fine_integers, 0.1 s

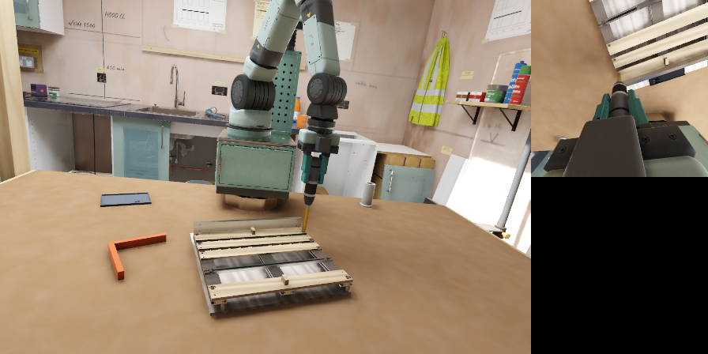R 296 142 950, 1 -1 -100, 13 -99 1, 31. Camera 1062 -43 1160, -96 8 -27, 5 99 11
29636,14218,94975,31247,2023,160,3085

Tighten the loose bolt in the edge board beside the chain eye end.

29700,14086,94875,31284,1987,95,24
